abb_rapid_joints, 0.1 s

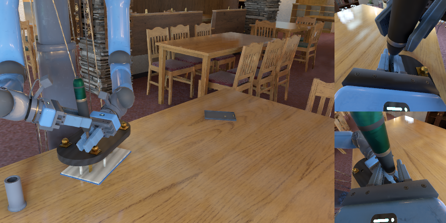R joints 15 11 89 69 -100 96, 518 -123 214, 13 92 -38, 99 -14 1, 37. L joints -26 6 82 57 -40 109, 528 -132 137, 44 -82 -37, -89 -45 -8, 14. Torso joints 724. Base. Camera 1291 -403 573, -74 55 -38, 58 81 3
T_ROB_R: MoveAbsJ [15.4,11.1,88.8,69.4,-100.4,96.0], vmax, fine, tool0;
T_ROB_R: g_MoveTo 37.1;
T_ROB_L: MoveAbsJ [-25.6,5.8,81.7,57.3,-40.2,109.3], vmax, fine, tool0;
T_ROB_L: g_MoveTo 13.9;
Set_torso [724.4];
Set_base [0.0,0.0,0.0];

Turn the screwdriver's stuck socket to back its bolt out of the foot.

T_ROB_R: MoveAbsJ [15.3,11.6,88.3,69.3,-100.7,96.9], vmax, fine, tool0;
T_ROB_L: MoveAbsJ [-26.7,4.8,82.5,55.8,-36.5,112.1], vmax, fine, tool0;
T_ROB_L: g_MoveTo 0.0;
Set_base [-0.1,0.0,0.0];
